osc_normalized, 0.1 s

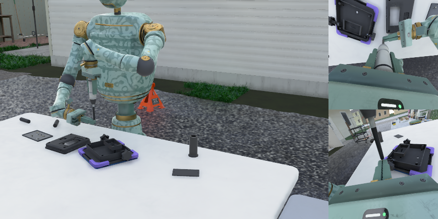R 374 66 116, -17 97 -19, 99 17 0, 2. L 374 78 278, 0 0 -100, -34 -94 0, 34. Base. Camera 1780 1328 742, -82 -49 -29, -51 86 -1

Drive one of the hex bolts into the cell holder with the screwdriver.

[0.000, 0.000, 0.000, 0.000, 0.000, 0.000, 1.00, 0.000, 0.000, 0.000, 0.000, 0.001, -0.159, 1.00, 0.000, 0.000, 0.000]
